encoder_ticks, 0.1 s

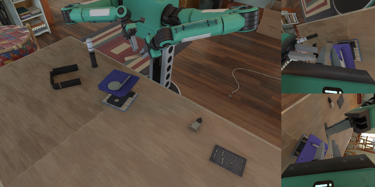R joints 91 10 -79 123 -122 67 -35, 407 191 294, 33 69 -64, 27 58 77, 23. L joints -17 109 21 130 143 -55 11, 399 242 273, -2 -67 -74, 32 70 -64, 17. Torso joints 560. Base. Camera 1096 850 883, -52 -48 -70, -66 75 -2
3087,2156,1147,3449,657,2806,1648,23,1853,3290,2283,3527,3674,1425,2168,17,560,0,0,2048

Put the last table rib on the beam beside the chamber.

3084,2152,1143,3442,653,2802,1644,23,1854,3289,2283,3527,3674,1425,2168,0,560,0,0,2048
